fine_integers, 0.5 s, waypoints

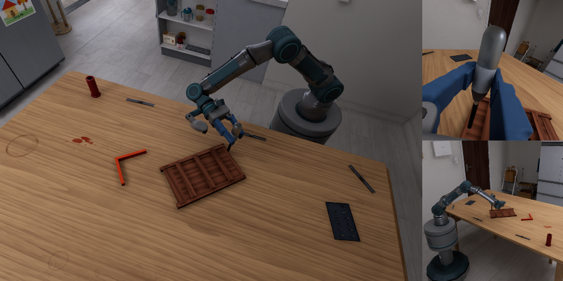R 545 -340 191, 58 80 -15, 80 -60 -8, 29. Base. Camera 1111 -303 887, -60 -13 -79, -32 94 9
54494,-34043,19128,-18165,-8255,-14927,2920,0,0,0

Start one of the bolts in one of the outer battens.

51746,-42611,18536,-18312,-6438,-18244,0,-3,23,1
